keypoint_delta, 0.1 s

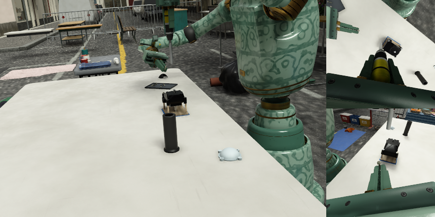R -21 291 1493, 37 40 -84, -82 -28 -50, 3. L 17 91 1373, -1 100 -1, 47 0 -88, 31. Base. Camera 428, -2 31 95, 100 8 0

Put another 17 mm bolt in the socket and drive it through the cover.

R506510469503457484508465491 L500499500496501509505500492
